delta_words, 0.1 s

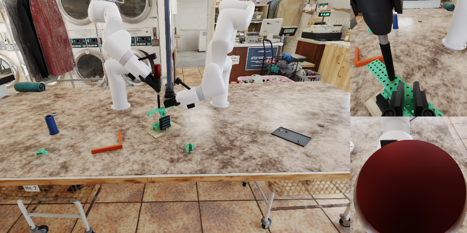R -106 273 899, 72 68 -11, -15 -1 -99, 29. L -41 383 919, -94 33 11, 12 0 99, 12. Camera 525, -1 45 89, 100 3 0

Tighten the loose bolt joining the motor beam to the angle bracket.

R right 0 tipaway 0 close 29 L down 5 away 1 tipright 1 close 1
